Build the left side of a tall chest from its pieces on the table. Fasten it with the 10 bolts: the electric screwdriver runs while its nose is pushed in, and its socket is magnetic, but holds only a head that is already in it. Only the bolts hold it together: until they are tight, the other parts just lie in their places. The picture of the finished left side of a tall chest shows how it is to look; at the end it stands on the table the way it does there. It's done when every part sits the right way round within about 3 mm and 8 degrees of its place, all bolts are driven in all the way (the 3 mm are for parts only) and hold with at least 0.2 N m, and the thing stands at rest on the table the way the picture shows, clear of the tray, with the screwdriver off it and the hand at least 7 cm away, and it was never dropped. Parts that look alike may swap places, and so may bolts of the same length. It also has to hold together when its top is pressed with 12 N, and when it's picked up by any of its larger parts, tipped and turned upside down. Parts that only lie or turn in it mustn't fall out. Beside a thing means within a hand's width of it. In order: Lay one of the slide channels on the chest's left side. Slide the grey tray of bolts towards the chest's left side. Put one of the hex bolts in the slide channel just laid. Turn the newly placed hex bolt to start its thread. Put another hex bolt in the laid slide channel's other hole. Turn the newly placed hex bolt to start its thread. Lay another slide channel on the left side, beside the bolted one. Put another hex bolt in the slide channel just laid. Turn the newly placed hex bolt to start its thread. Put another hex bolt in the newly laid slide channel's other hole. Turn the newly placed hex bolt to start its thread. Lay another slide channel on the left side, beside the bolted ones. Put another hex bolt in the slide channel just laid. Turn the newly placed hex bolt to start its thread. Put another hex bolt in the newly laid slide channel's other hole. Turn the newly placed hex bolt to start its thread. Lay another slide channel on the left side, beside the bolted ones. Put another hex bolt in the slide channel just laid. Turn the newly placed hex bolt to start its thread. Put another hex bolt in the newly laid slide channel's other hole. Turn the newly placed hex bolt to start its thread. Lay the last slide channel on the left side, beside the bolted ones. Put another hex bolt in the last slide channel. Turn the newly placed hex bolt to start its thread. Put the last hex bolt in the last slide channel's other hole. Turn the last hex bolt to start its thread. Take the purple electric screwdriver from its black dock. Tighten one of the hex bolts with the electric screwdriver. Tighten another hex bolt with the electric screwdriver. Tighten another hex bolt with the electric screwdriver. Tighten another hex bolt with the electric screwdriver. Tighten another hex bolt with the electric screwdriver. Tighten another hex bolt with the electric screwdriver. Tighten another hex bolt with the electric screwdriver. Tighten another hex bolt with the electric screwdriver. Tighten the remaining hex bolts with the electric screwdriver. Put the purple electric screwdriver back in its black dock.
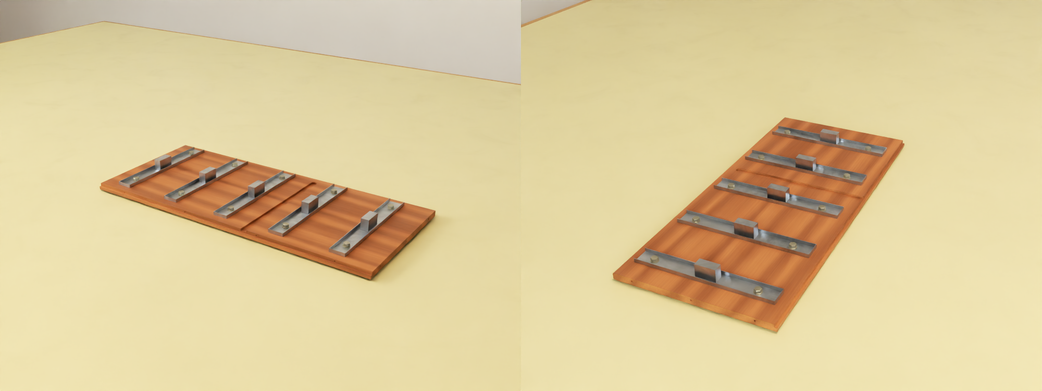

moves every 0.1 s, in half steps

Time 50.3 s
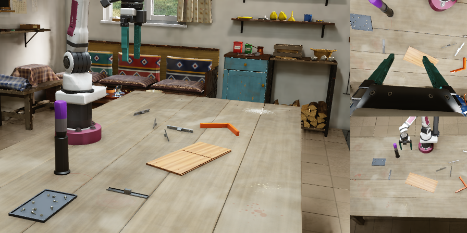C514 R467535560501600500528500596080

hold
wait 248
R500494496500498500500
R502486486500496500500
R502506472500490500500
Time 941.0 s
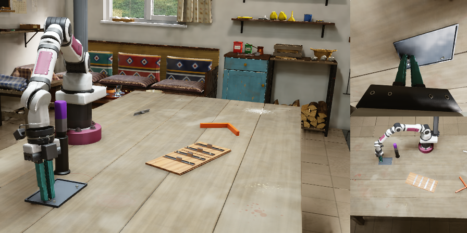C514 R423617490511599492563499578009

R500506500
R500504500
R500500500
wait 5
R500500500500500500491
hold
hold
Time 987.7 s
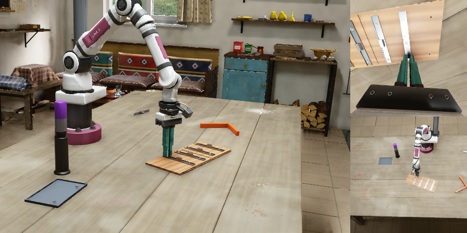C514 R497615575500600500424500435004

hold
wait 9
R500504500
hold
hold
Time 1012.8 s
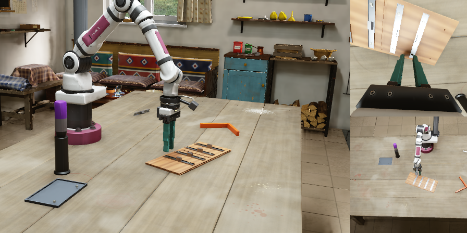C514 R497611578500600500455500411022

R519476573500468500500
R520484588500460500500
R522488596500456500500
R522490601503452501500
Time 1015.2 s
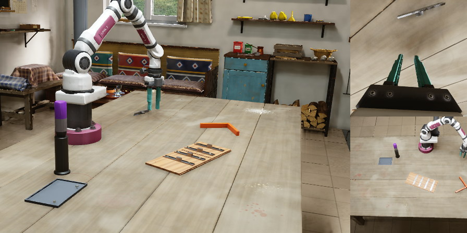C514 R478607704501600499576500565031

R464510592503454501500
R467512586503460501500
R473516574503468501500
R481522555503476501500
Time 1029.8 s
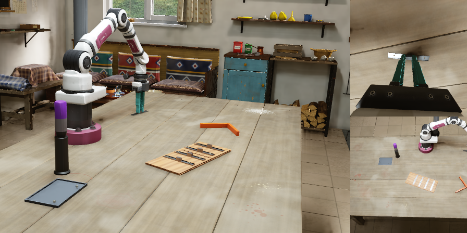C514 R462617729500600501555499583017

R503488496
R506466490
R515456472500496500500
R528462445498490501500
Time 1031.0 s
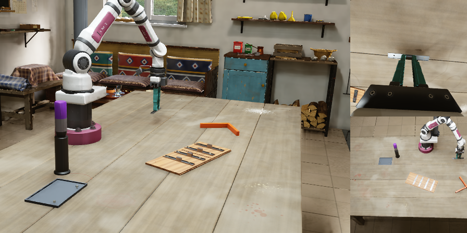C514 R484603686500600502524498597017

R548494409497474499500
R548498409497472499500
R547498407496470497500
R544498406496470497500
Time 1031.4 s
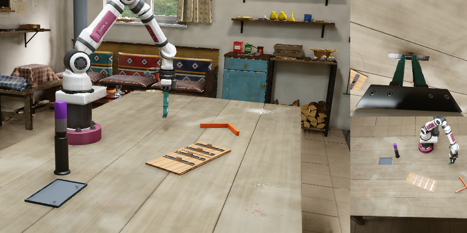C514 R494603666501600502503498600017

R542498405497470499500
R537498405497470499500
R532498403496470497500
R528500401496470497500
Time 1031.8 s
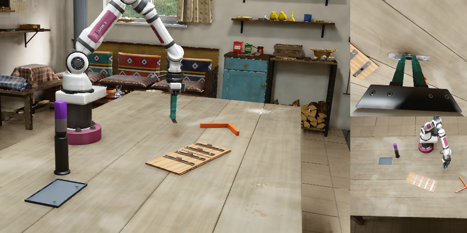C514 R502602645501600502481498598017

R523502399496470500500
R516502398496470500500
R508502397497470499500
R505500394497470499500
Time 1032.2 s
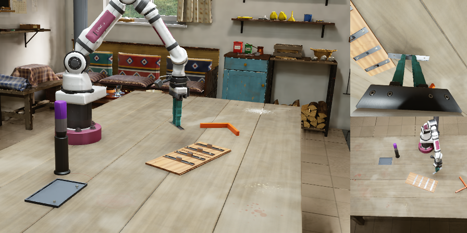C514 R505602623501600502459498591017

R502500394496472500500
R500504394496472500500
R498504394497472499500
R495502393497474499500
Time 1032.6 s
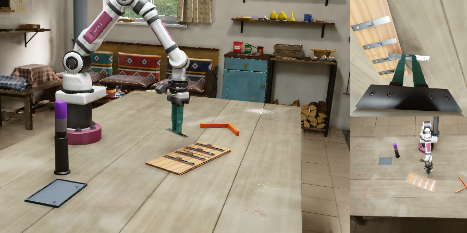C514 R504603600501600502441499581017

R491502393496476500500
R491504394496476500500
R490508395496478502500
R485510395496480502500
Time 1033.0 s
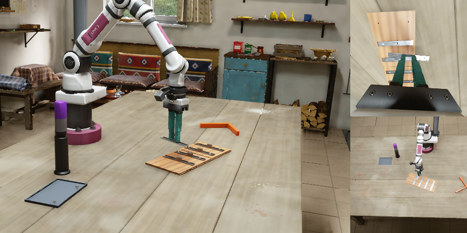C514 R502604577500600501428499569017

R483512401497482499500
R486514411497484499500
R491520428498488501500
R493530452498490501500
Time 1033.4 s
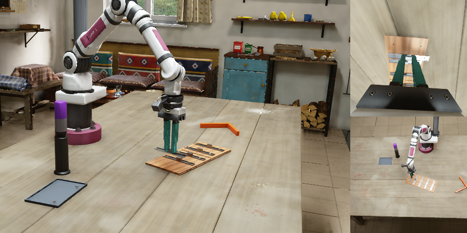C514 R499608560500600502421499561017

R497528472
R499514489497498499500
hold
hold
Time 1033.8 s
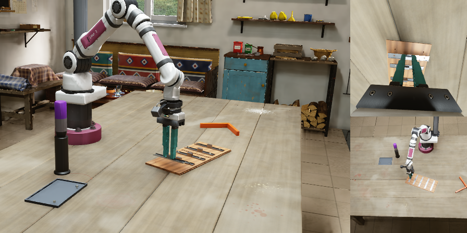C514 R499611558500600500420500560017

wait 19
R498502496
R495510491
R494514488
R494514488500502500500
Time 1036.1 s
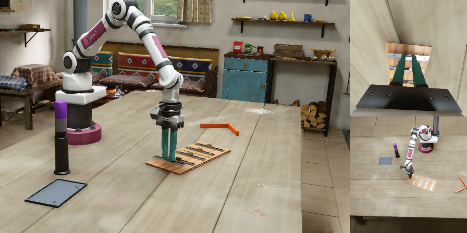C514 R498612556500600500420500560017

R495514491
R498512496
R499510498
R500508500
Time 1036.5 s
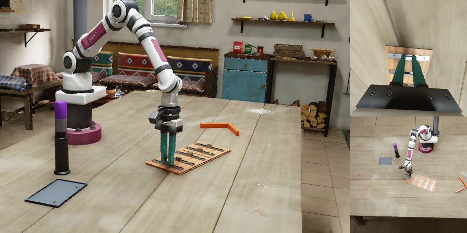C514 R497615555500600500420500561017

hold
R500504500499500498500
hold
hold
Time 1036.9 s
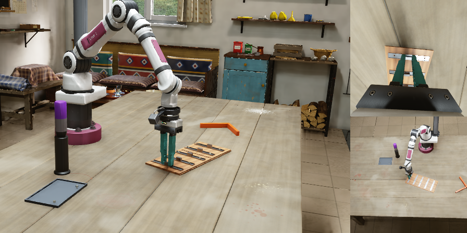C514 R497615555501600500420501561017

hold
hold
hold
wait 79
R500504500500500500515
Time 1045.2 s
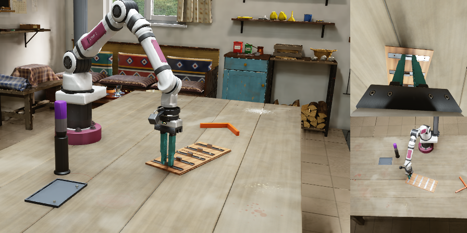C514 R497615555501600500420501561017

R500504500500500500510
hold
hold
hold
hold
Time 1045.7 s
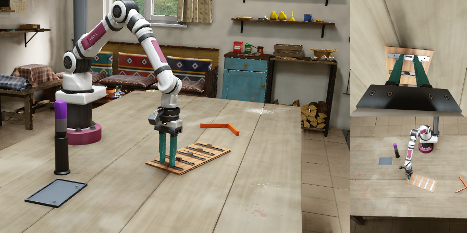C514 R497616555501600500420500561027

R499494498500504500500
R492476493500514500500
R481462480500528500500
R466468463501554502500
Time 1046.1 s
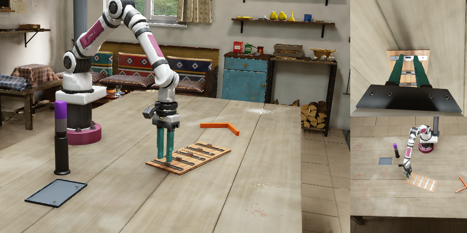C514 R494610552501600500432500573027

R453478452502576504500
R452484450502586504500
R454490454500590504500
R454494458500592504500
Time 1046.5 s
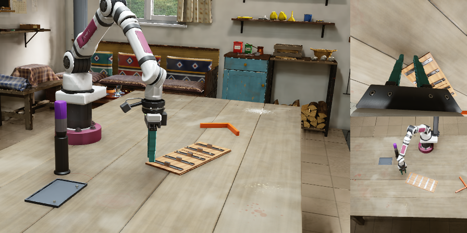C514 R484607541499600502491498600027

R456494462500592504496
R458494461498590505500
R462496461498590505500
R466498463500590504500
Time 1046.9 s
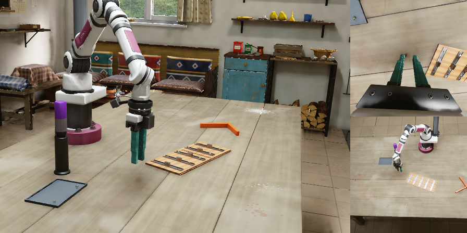C514 R475606533498600503557499582023

R466498463500590504500
R465498466498592505500
R464498469498592505500
R466498468498590505500
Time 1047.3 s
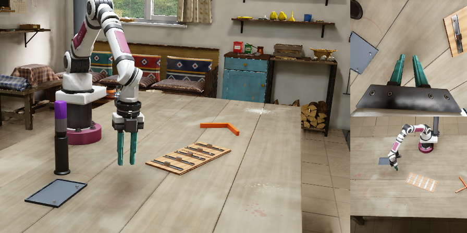C514 R467606525497600504597501526023

R466498468498590505500
R465498466496590506500
R467500465499590507500
R468500467499590507500
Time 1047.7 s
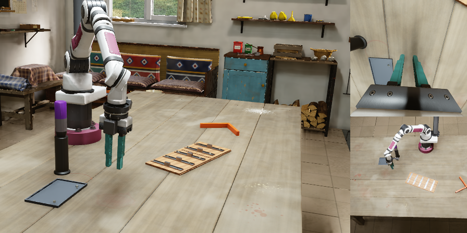C514 R459605518496600506591506458023

R466502468497590508500
R465502466496590506500
R467504465496590506500
R465504466497592508500
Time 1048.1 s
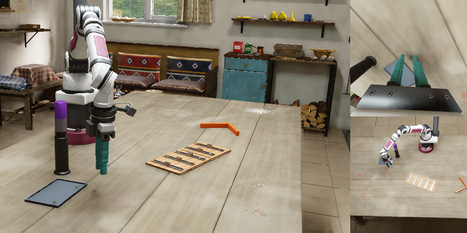C514 R451606511496600508543509410023

R465504466498590510500
R464504464497590508500
R460504462497590508500
R459506463498590510500
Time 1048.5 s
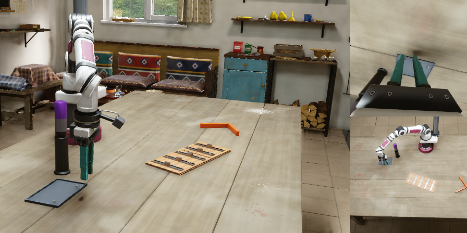C514 R443607504496599511474509404023

R456508462498590510500
R454510458496590511500
R455512456496588511500
R457514455498582510500
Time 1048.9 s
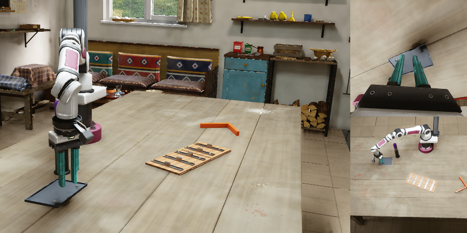C514 R433609495496599513419505441023

R460518457498572510500
R470528468497556508500
R483530480498540505500
R493518490499520503500
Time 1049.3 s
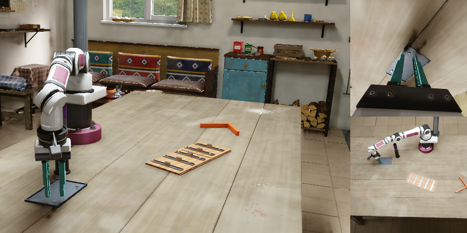C514 R428614489497599514403500477023

R498506496
hold
hold
hold
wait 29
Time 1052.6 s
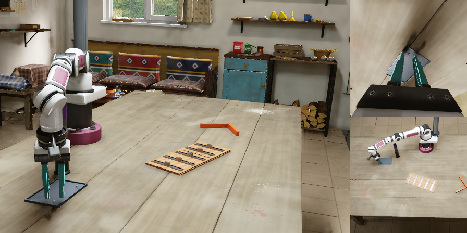C514 R428614489497599514403500477023

R500500500500500500495
R500502500
R500504500500498500495
R500504500
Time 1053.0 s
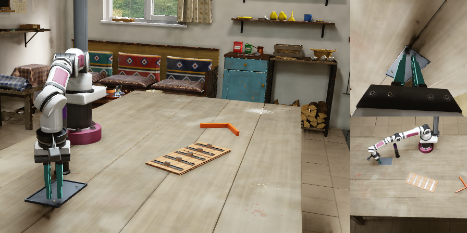C514 R428615489496599514403500476013

R499504498500498500497
R500506500
R500510500
R500510500
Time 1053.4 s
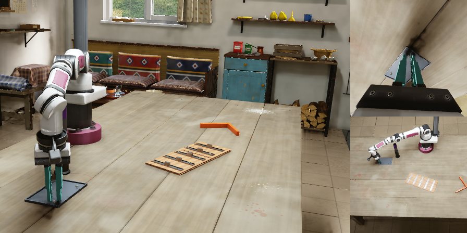C514 R428617488496599514403500475010

R498506501
R500504500
R500504500
R500504500
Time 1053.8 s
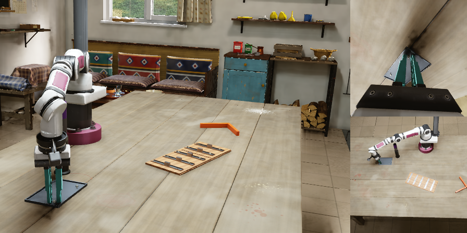C514 R427618489496599514403500475010

R502504499
R500500500
hold
R500500500
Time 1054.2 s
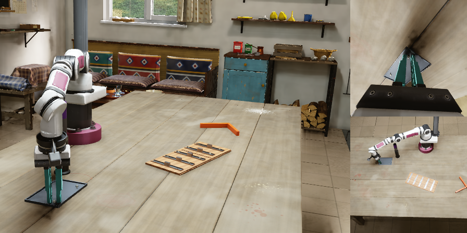C514 R428618489496599514403500475010

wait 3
R500500500500500500497
R502500499
hold
R500500500500500500497
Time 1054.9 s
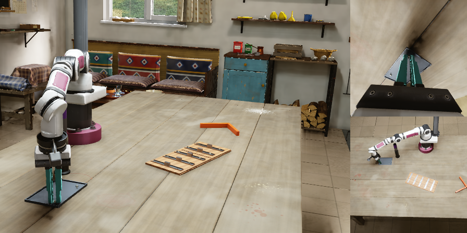C514 R428618488496599514403500475006

hold
hold
hold
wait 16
R498500501500488500500
